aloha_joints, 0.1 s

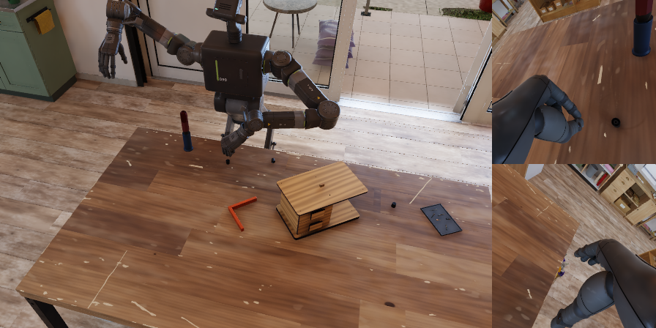R joints 16 117 21 107 113 -78 25, 375 -389 1243, -1 0 -100, 100 0 -1, 96, tips 15 -12 123, 21 106 124, 4 106 125, -13 107 122, -28 104 102. L joints 69 50 -81 124 70 -53 21, 363 62 878, -16 -10 -98, -56 83 1, 0, tips 15 -40 123, 17 -52 124, 7 -44 66, -10 -42 59, -21 -41 54. Torso joints 280. Base. Camera 1630 494 2065, -70 -20 -69, -26 97 -1
[1.205, 0.875, -1.408, 2.170, 1.222, -0.920, 0.373, 0.00, 0.015, -0.040, 0.123, 0.017, -0.052, 0.124, 0.007, -0.044, 0.066, -0.010, -0.042, 0.059, -0.021, -0.041, 0.054, 0.282, 2.048, 0.371, 1.859, 1.969, -1.369, 0.436, 1.00, 0.015, -0.012, 0.123, 0.021, 0.106, 0.124, 0.004, 0.106, 0.125, -0.013, 0.107, 0.122, -0.028, 0.104, 0.102, 0.280, 0.000, 0.000, 0.000]

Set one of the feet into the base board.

[1.205, 0.872, -1.408, 2.160, 1.226, -0.918, 0.366, 0.00, 0.015, -0.041, 0.123, 0.017, -0.050, 0.124, 0.007, -0.044, 0.066, -0.010, -0.042, 0.059, -0.021, -0.041, 0.054, 0.269, 2.052, 0.372, 1.853, 1.969, -1.360, 0.433, 1.00, 0.015, -0.012, 0.123, 0.021, 0.106, 0.124, 0.004, 0.106, 0.125, -0.013, 0.107, 0.122, -0.028, 0.104, 0.102, 0.280, -0.034, 0.004, 0.001]
